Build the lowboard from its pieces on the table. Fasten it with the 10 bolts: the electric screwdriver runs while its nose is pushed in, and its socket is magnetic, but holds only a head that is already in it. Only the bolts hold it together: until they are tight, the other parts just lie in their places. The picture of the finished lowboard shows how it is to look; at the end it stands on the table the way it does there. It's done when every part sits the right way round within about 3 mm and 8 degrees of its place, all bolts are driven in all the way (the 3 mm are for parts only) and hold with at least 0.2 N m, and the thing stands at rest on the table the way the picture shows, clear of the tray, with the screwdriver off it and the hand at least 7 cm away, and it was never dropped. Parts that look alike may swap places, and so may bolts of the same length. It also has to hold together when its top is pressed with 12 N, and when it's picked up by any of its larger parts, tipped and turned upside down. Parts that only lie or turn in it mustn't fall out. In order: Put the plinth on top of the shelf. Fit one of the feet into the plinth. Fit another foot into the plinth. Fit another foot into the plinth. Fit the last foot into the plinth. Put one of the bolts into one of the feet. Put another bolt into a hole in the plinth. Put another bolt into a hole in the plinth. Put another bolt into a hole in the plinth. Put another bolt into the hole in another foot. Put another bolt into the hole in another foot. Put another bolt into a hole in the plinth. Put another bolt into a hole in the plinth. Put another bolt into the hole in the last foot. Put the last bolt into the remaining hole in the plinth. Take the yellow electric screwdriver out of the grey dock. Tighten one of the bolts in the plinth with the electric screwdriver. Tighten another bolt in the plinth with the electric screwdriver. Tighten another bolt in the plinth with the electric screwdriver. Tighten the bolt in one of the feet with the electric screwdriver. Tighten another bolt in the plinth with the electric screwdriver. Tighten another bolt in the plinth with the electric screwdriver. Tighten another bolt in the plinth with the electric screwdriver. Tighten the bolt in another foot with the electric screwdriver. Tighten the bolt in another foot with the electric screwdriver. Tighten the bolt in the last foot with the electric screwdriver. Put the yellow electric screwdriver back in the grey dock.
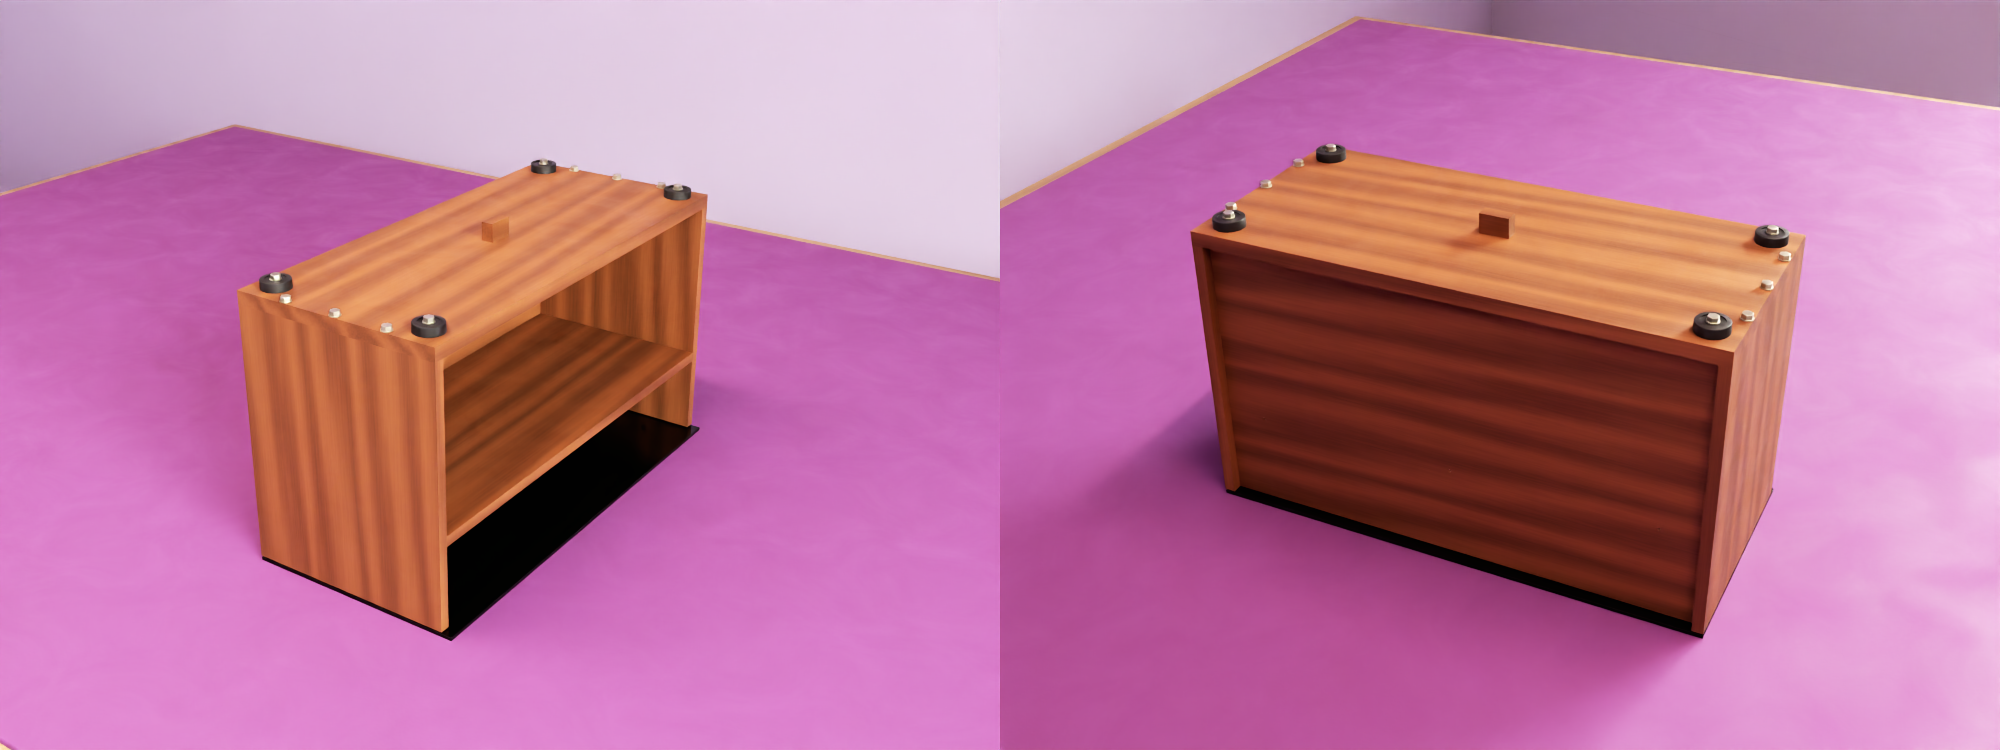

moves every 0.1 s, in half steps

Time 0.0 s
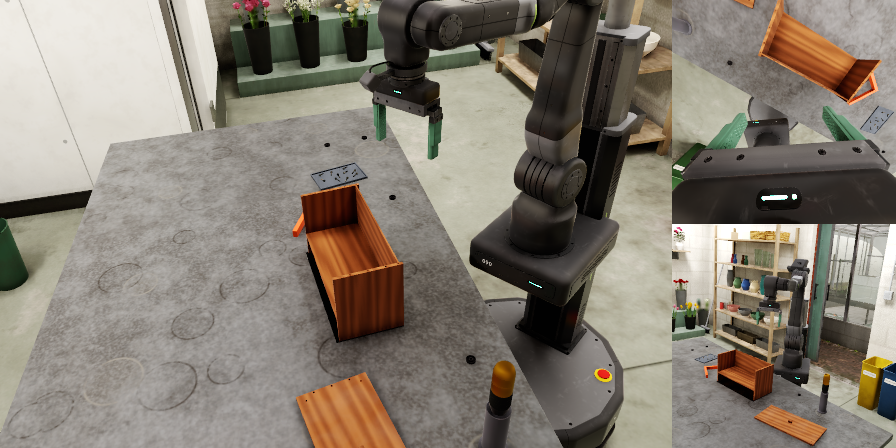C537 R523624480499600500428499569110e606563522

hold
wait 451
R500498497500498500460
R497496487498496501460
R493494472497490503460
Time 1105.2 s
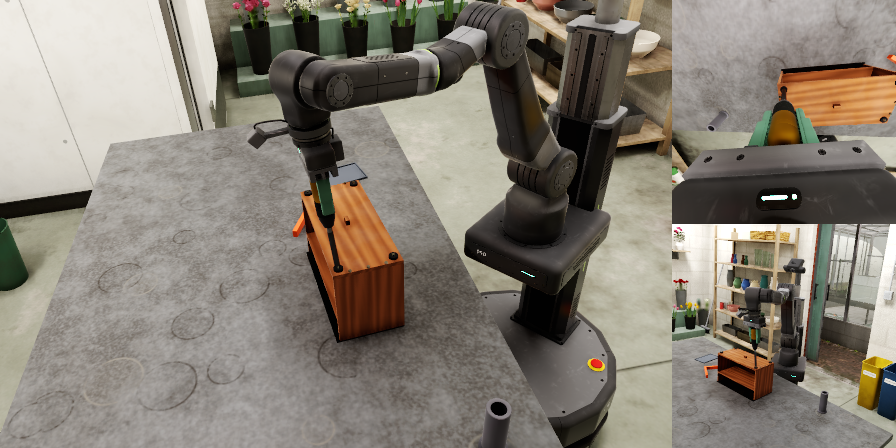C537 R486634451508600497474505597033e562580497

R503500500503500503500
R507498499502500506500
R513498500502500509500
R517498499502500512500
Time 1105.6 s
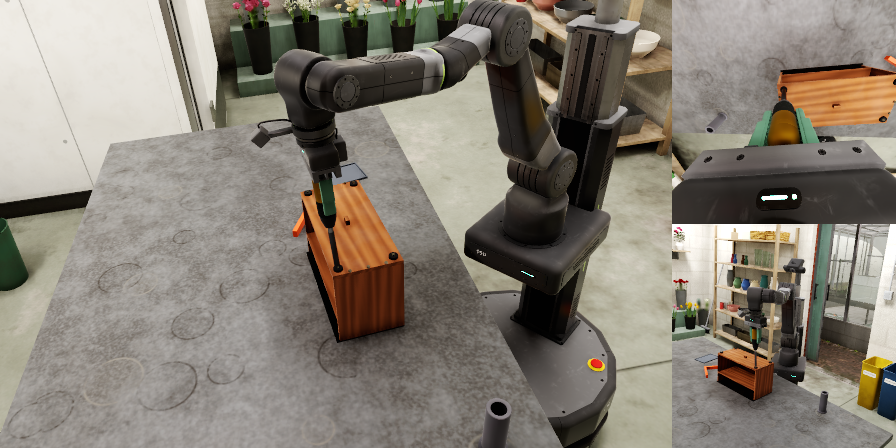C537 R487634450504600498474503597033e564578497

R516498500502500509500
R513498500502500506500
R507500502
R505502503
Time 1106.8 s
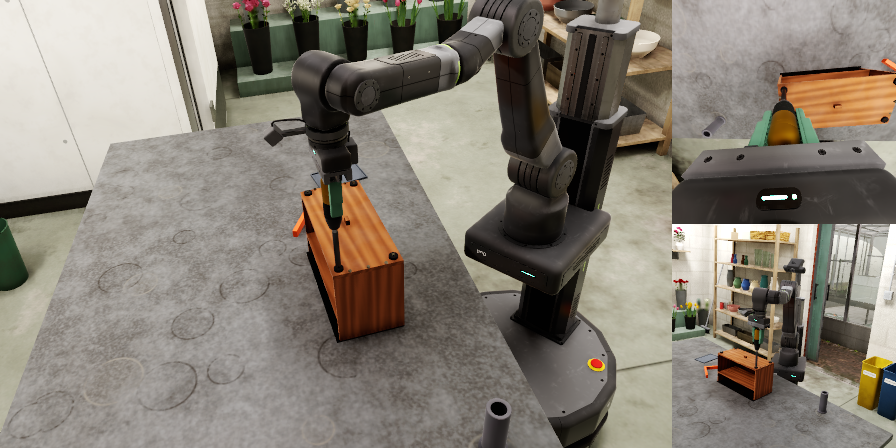C537 R489635450499600499474501597033e568576499

hold
hold
hold
R500508503
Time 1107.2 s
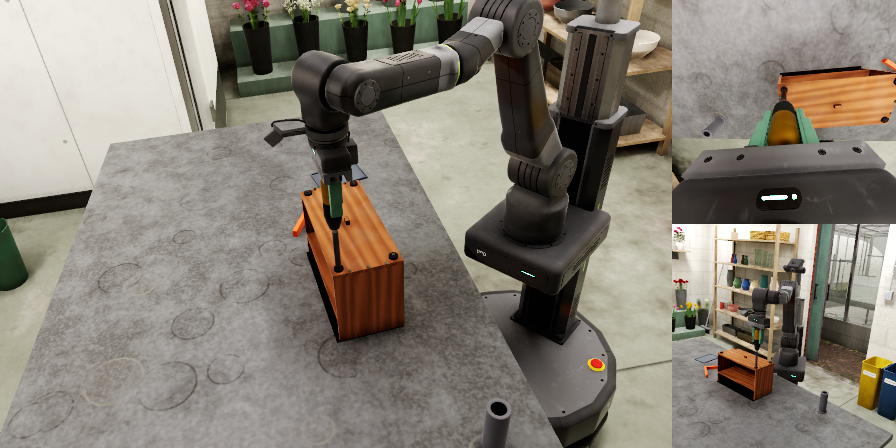C537 R489635450499600499474501597033e568576499

hold
R501508502
hold
hold
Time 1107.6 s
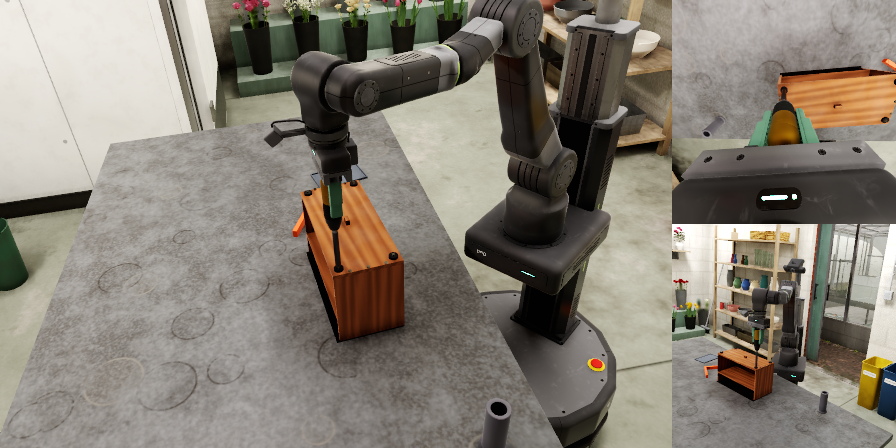C537 R489636450499600499474501597033e568576499

hold
hold
hold
hold
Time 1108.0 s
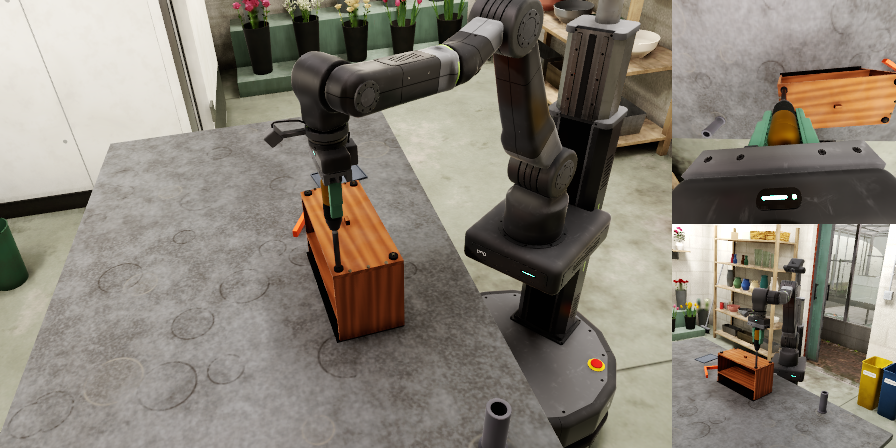C537 R489636450499600499474501597033e568576499

hold
hold
hold
hold
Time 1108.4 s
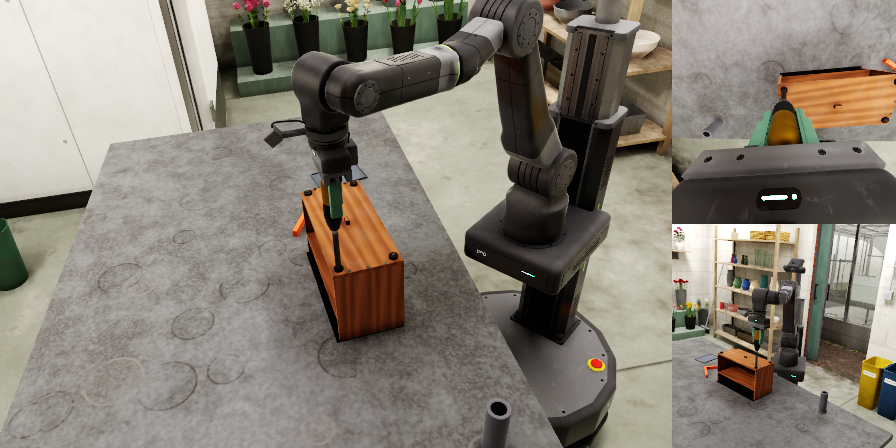C537 R489636450499600499474501597033e568576499

hold
hold
hold
hold
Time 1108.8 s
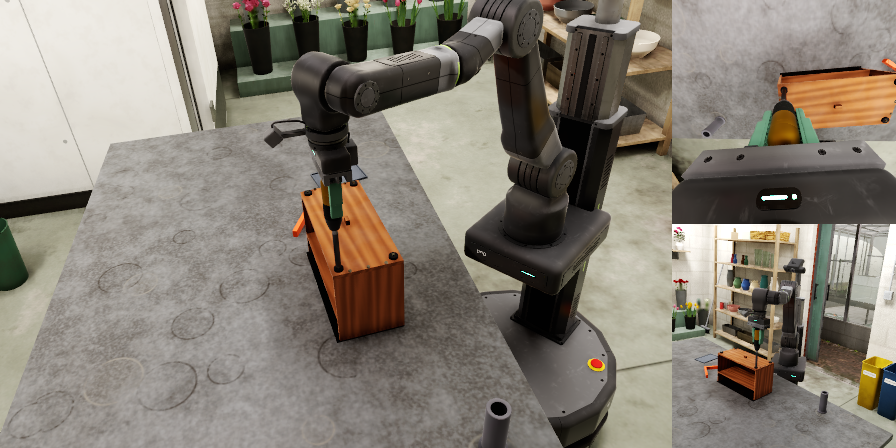C537 R489636450499600499474501597033e568576499

hold
hold
hold
hold
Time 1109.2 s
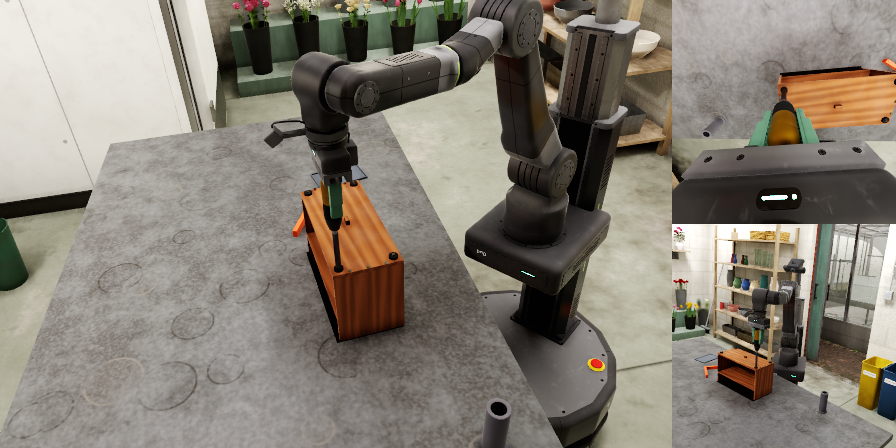C537 R489636450499600499474501597033e568576499

hold
R501506502
hold
hold
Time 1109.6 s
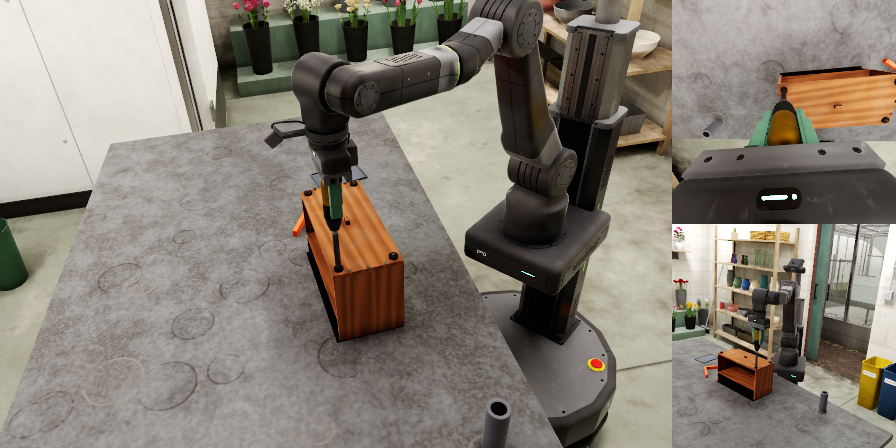C537 R489636450499600499474501597033e568576499

R500506503
hold
R501508502
hold
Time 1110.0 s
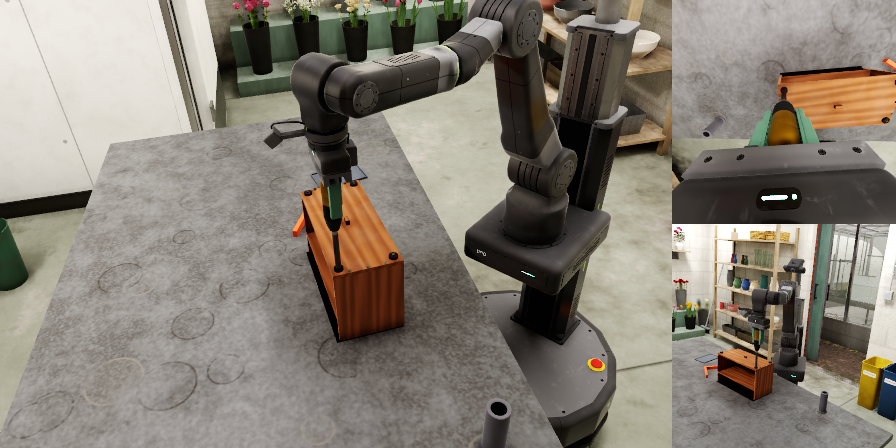C537 R489636450499600499474501597033e568576499

hold
hold
hold
R501508502
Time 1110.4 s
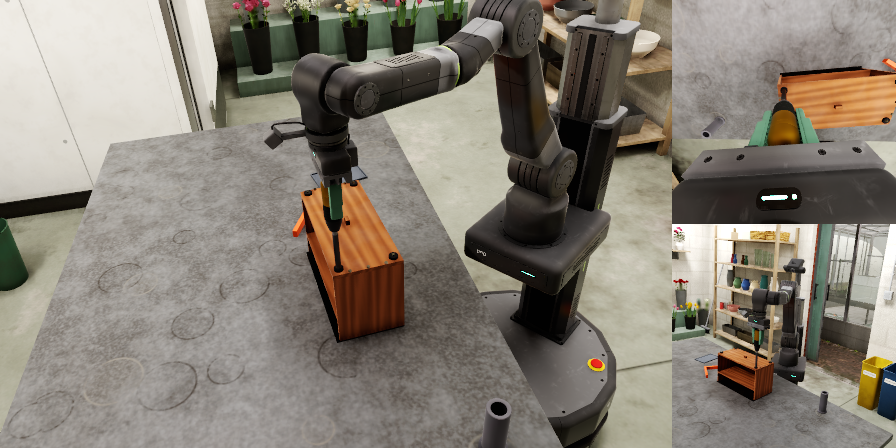C537 R489636450499600499474501597033e568576499

hold
hold
hold
hold
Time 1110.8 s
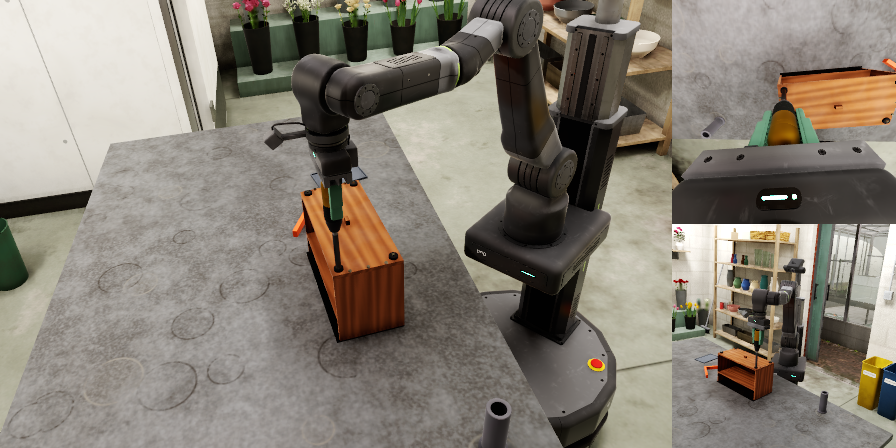C537 R489637450499600499474501597033e568576499

hold
hold
hold
R501506502
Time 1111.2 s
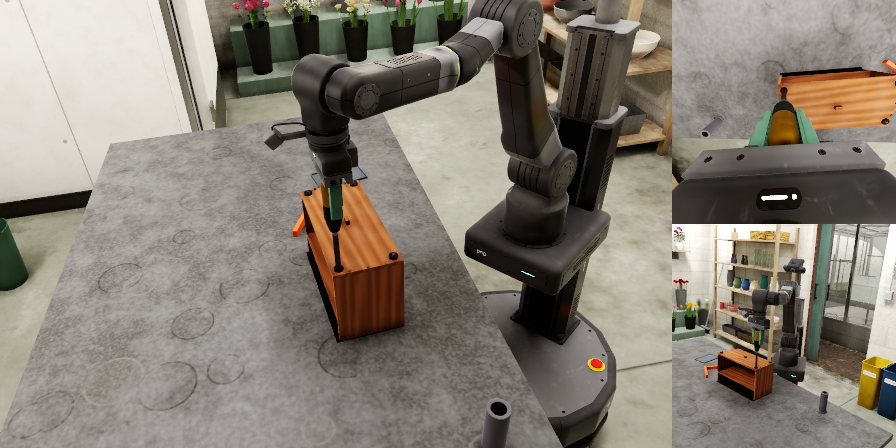C537 R489637450499600499473501596033e568576499

hold
hold
R501508502
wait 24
R500504500
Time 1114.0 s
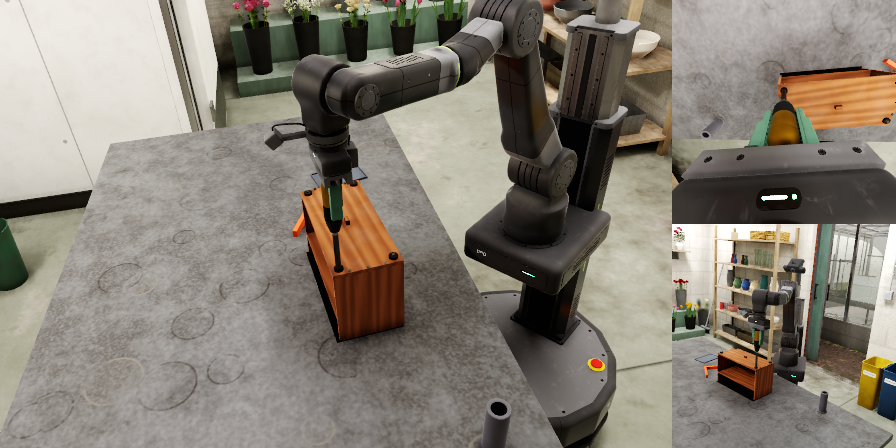C537 R489637450499600499474501597033e568576499

R498494501
R498486501
R500480503
R501476504
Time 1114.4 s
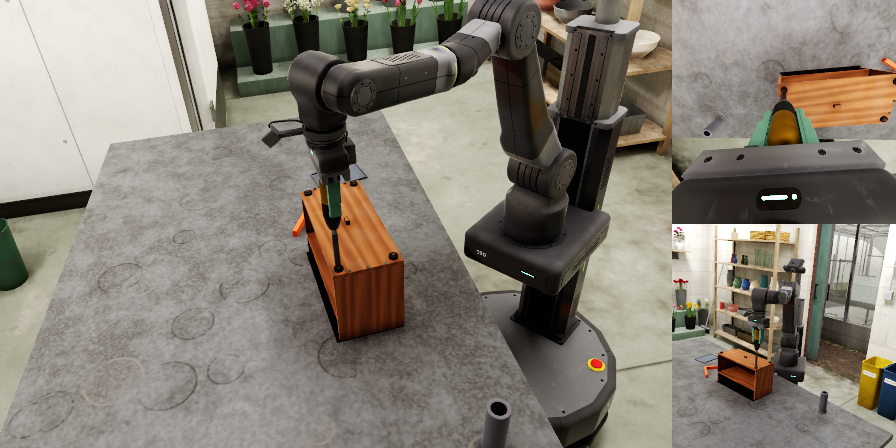C537 R488634450500600499474500597033e567577498

R503480503
hold
hold
R501498502
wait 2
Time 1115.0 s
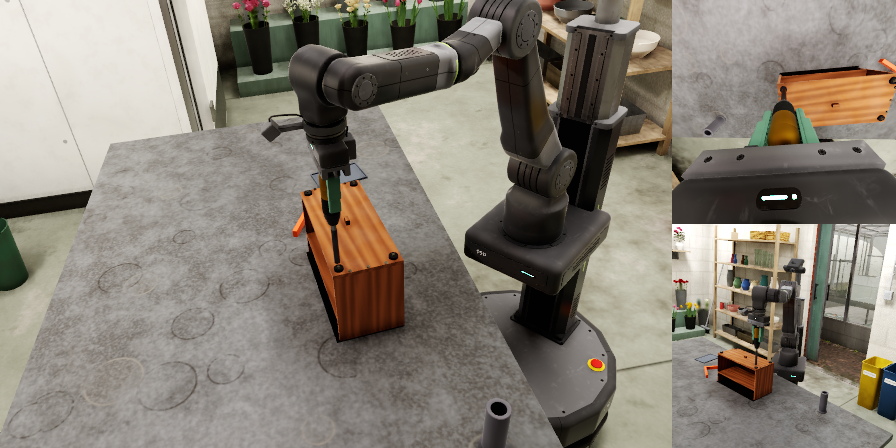C537 R488633450499600499474500597033e568576499

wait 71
R503498500500498500500
R507498499500490500500
R512500498500480500500
R513502497500470500500
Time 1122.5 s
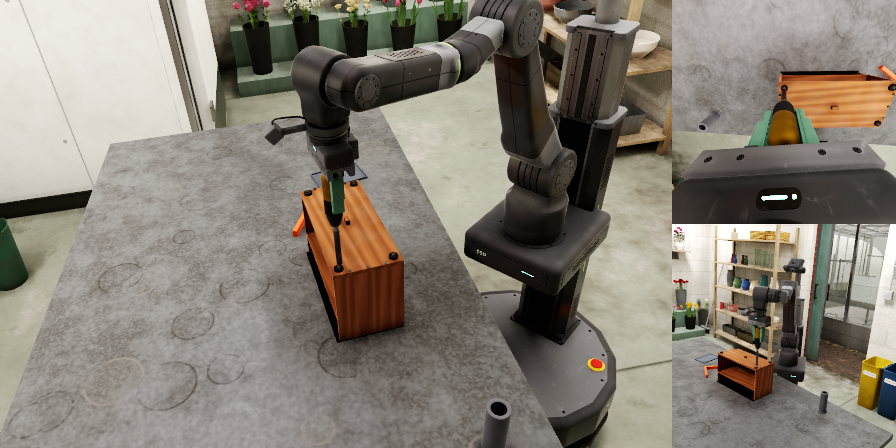C537 R490634450499600500464500593033e568576499

R515502496500464500500
R515502496500462500500
R516500497500462500500
R515502496500462500500
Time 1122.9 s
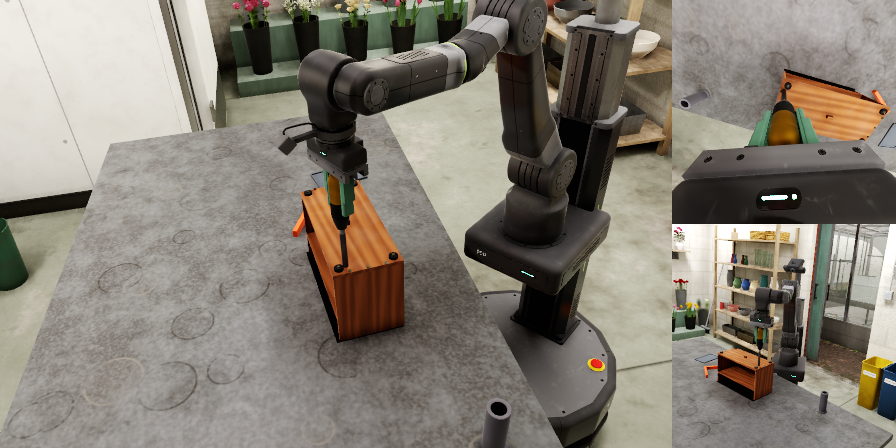C537 R493635449500600500440500580033e570575499

R513502497498466501500
R510504500498474501500
R507504502500484500500
hold
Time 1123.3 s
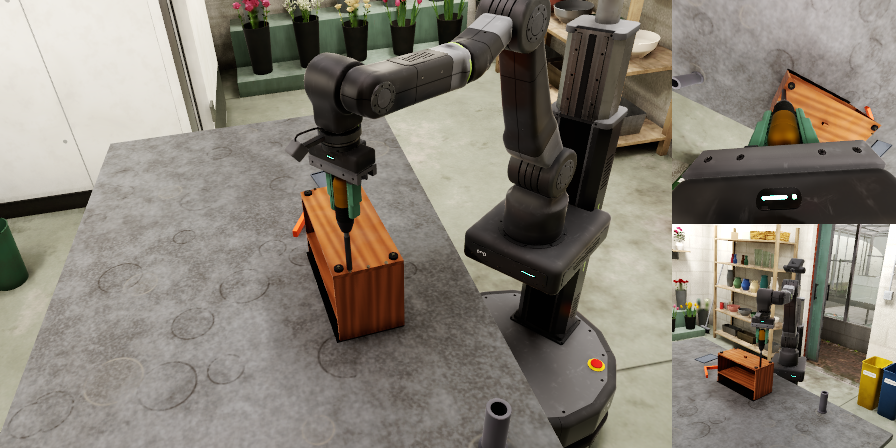C537 R494636448499600500427500569033e571575500

R503500500500498500500
hold
R501496502
hold
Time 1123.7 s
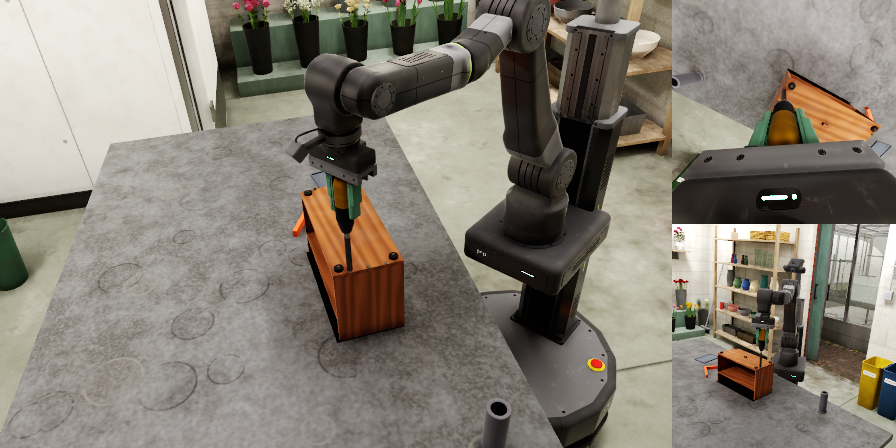C537 R494636448499600499427500568033e571575500

hold
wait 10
R503500500
R503502500
R503502500
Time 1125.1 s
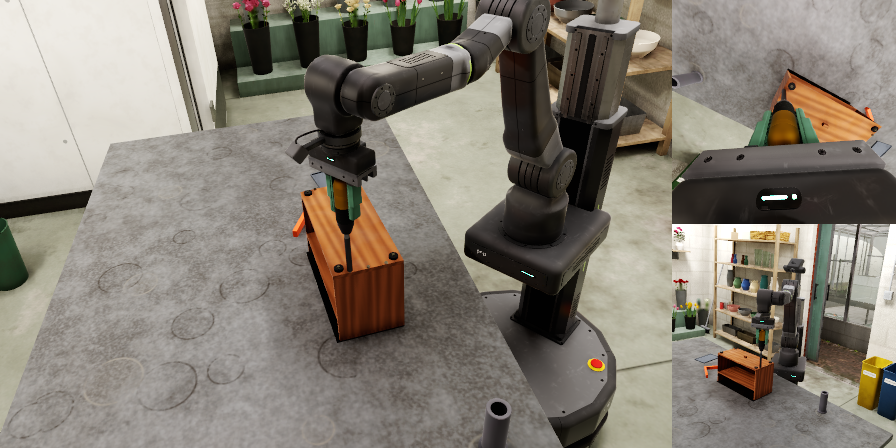C537 R494637448499600500427500568033e571575499

hold
R501502502500504500500
R501502502500510500500
R501502502500518500500
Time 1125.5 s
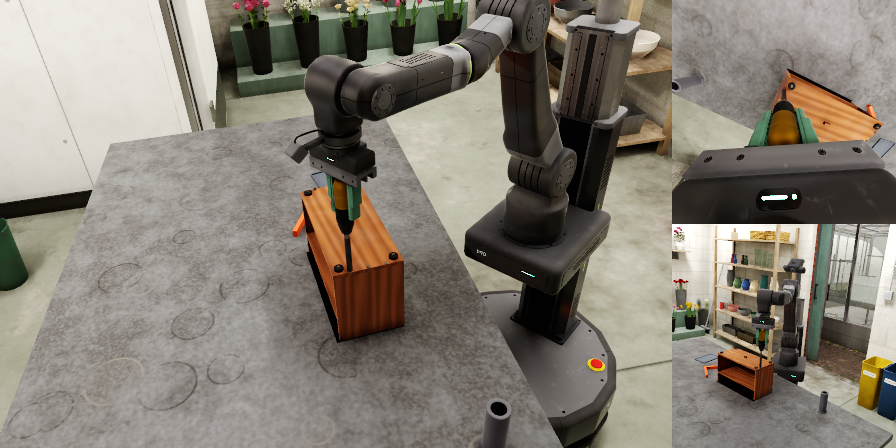C537 R494637448499600500429500571033e571575499

R501502502500526500500
R501502502500532500500
R503502500500536500500
R503502500500538500500
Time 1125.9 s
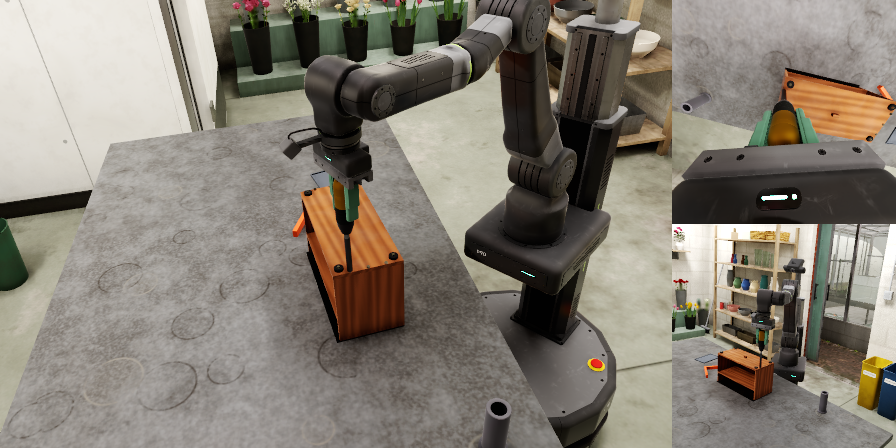C537 R494637448499600500446500584033e571575499

R503502500500538500500
R501500502500538500500
R501500502498538501500
R501500502498538501500
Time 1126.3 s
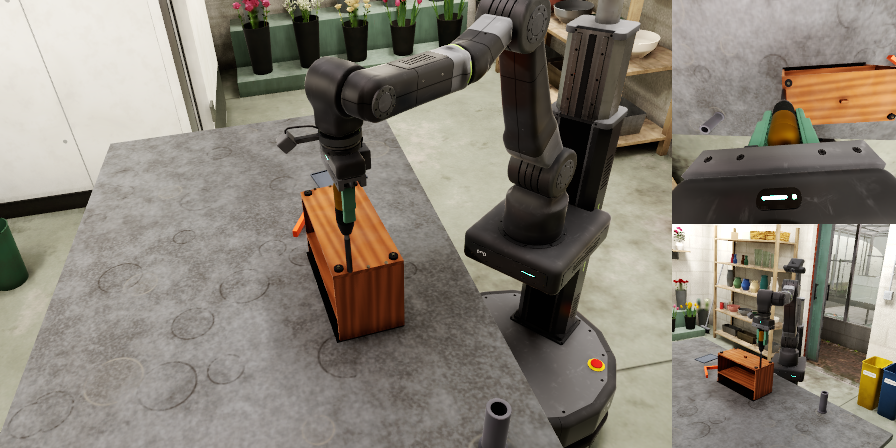C537 R494637448499600500472500596033e571575499

R503500503500538500500
R501500502500538500500
R503500503500538500500
R501498502500538500500
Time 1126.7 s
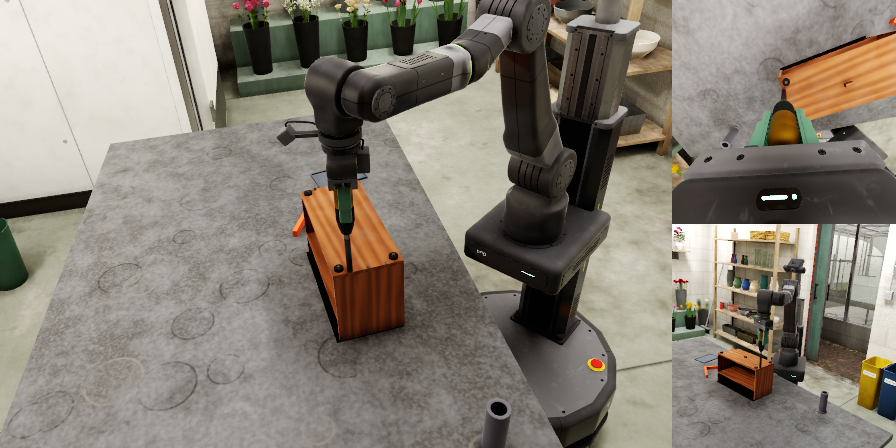C537 R494637448499600499503501600033e571575499

R501498502500538500500
R501498502500538500500
R503498503500534500500
R503498503500520500500
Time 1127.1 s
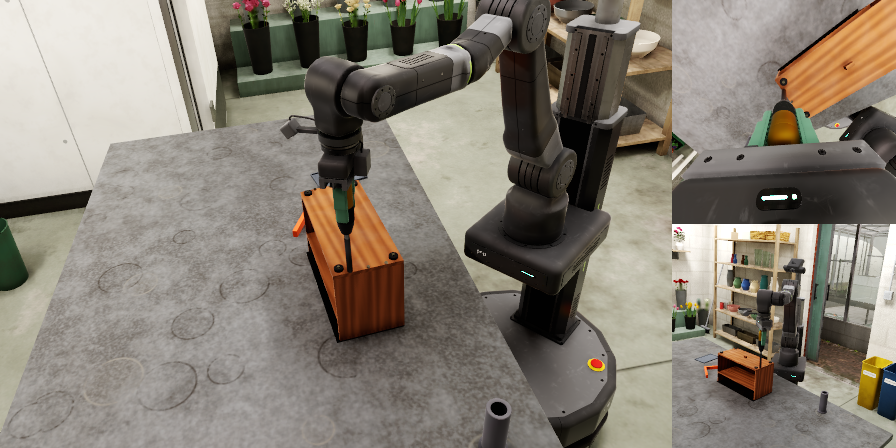C537 R494637448499600499528501596033e571575500

hold
hold
hold
hold
hold
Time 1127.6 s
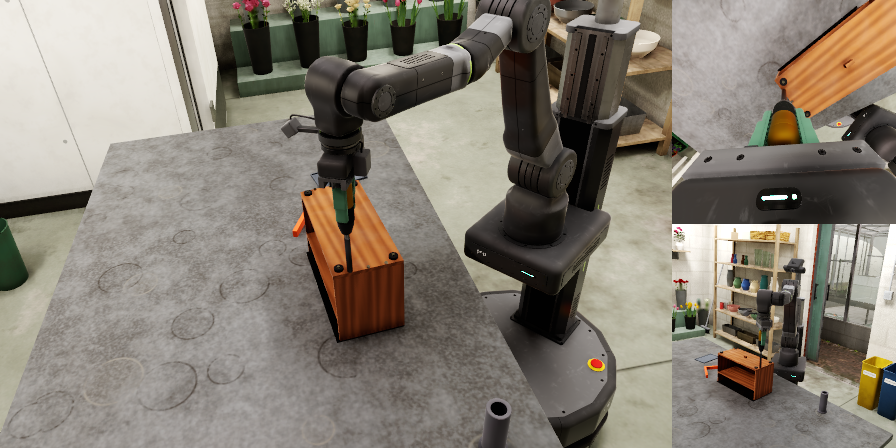C537 R494637448499600499529501596033e571574500

hold
hold
hold
hold
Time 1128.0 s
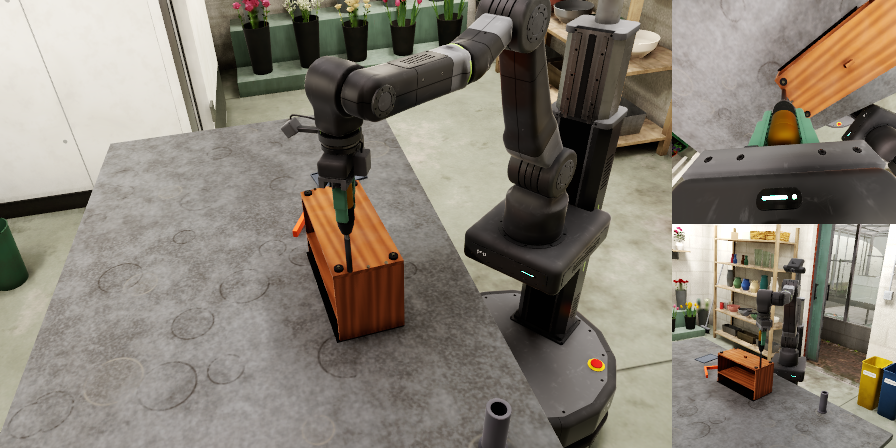C537 R494637448499600499529501596033e571574500

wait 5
R503500500
R503502500
R503504503
R503506503500500500500
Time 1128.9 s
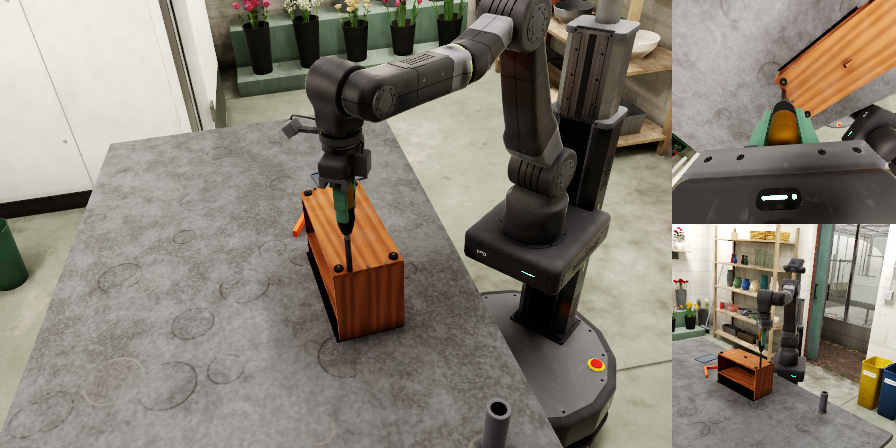C537 R494637448499600499529501596033e571574500

R501508502
R503510500
hold
R501508502
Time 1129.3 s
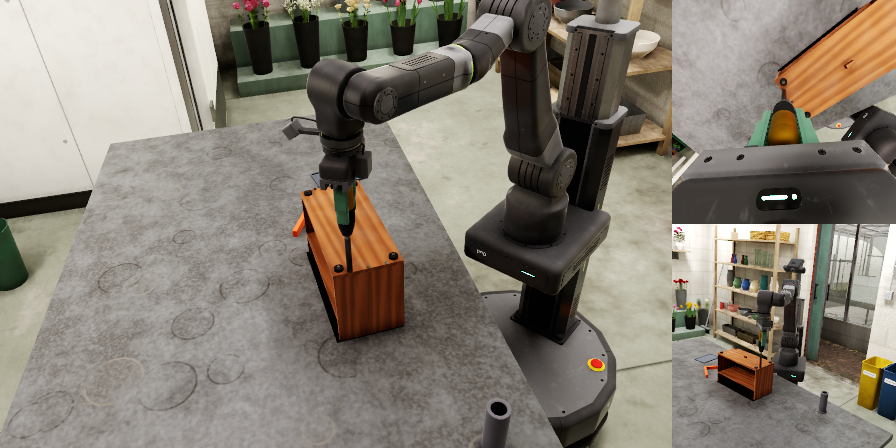C537 R494638448498600499528501596033e572574500

hold
R501508502
R501508502
hold
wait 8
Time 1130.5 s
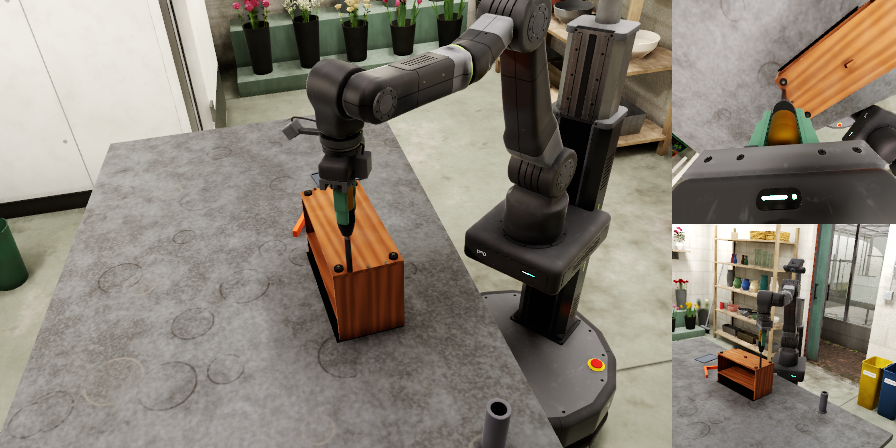C537 R494638448499600499529501596033e572574500

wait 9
R501500502
R500492500
R501484502
R501480502
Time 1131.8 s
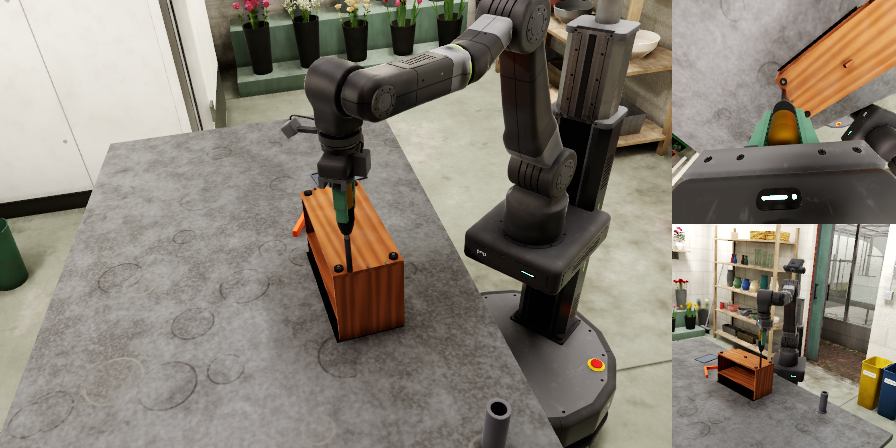C537 R494637448499600500529501596033e571575499

R503478503498494501500
R504488502500486500500
R503496500500476500500
R502498499500468500500
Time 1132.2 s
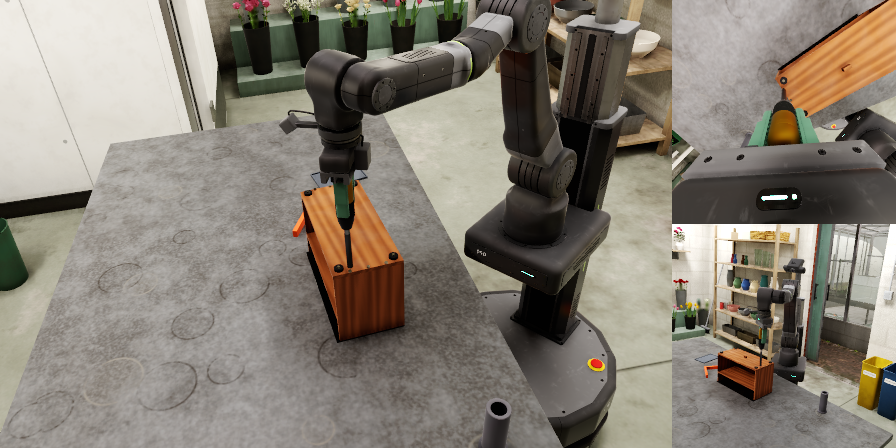C537 R494635448499600499520501598033e572574500

R503498500500464500500
R501498502500462500500
R501496502500462500500
R501496502500464500500
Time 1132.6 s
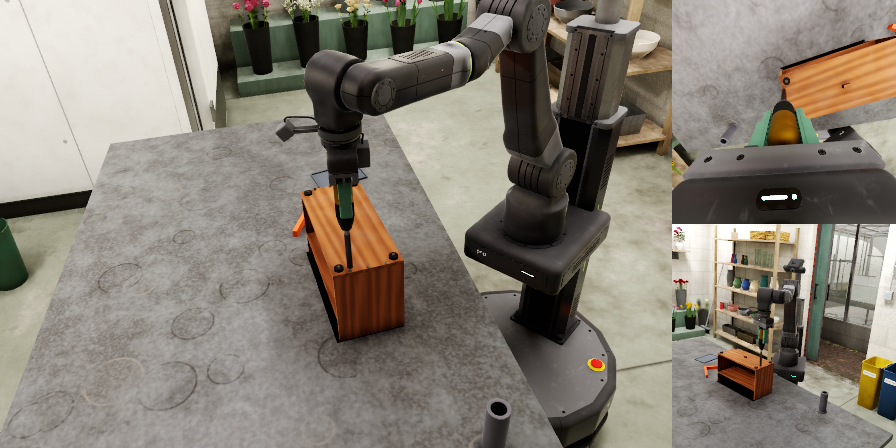C537 R494635448499600499492500600033e571575500

R501496502500468500500
R501498502500476500500
R501496502500486500500
hold
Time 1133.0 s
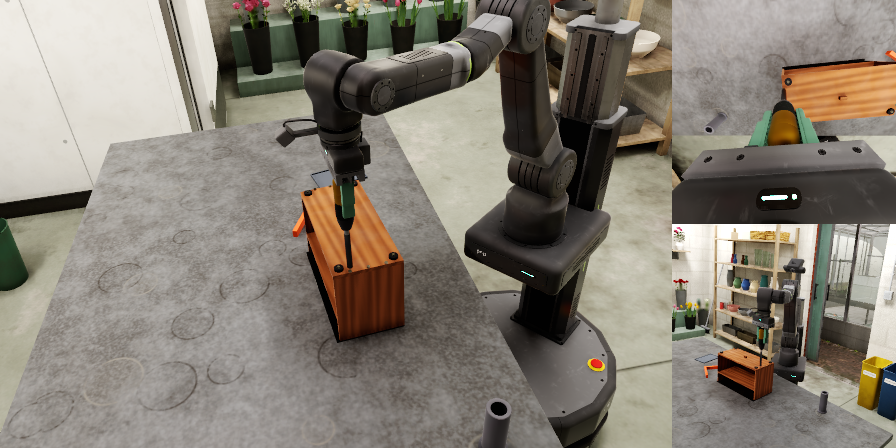C537 R494635448500600500474500597033e571575499

hold
hold
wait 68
R505498503498494501500
R509498505498486501500
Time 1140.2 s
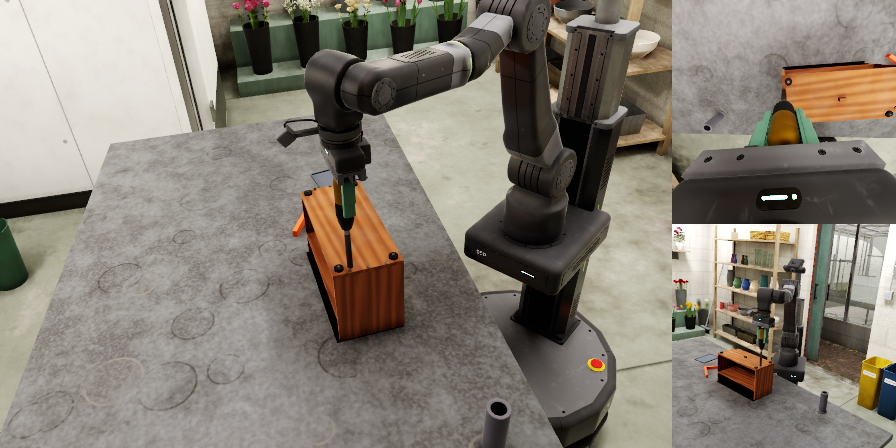C537 R495635448499600499471501596033e572574500

R514496504500478500500
R517496505500472500500
R519496505500468500500
R521496506500468500500
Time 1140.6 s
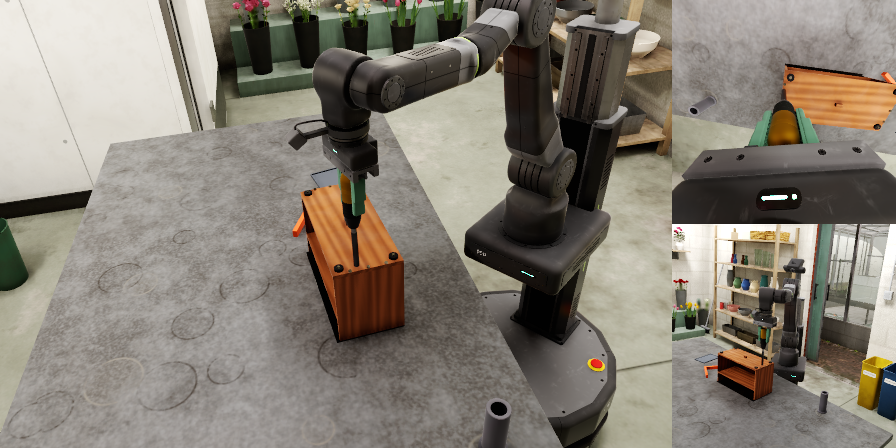C537 R498634449499600499452500588033e574573501

R519498505501468502500
R517500505500468500500
R517498505500468500500
R518498506500472500500
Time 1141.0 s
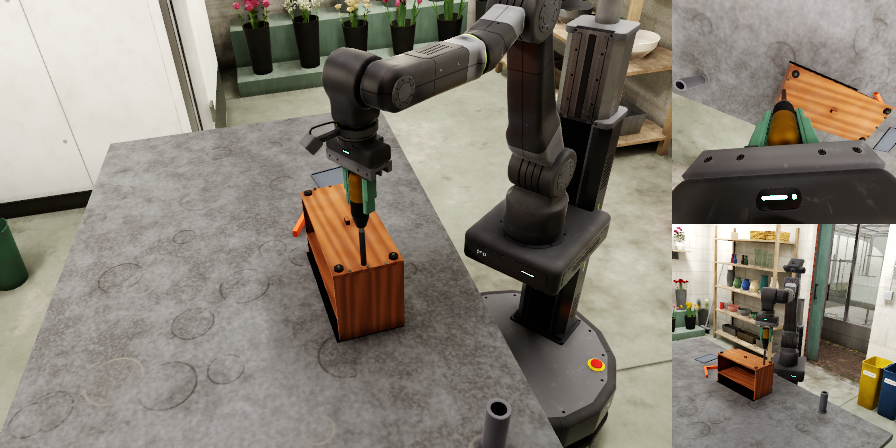C537 R501635450499600500433500574033e577572503

R514502504500480500500
R508504504500488500500
R504502502500494500500
R503498500
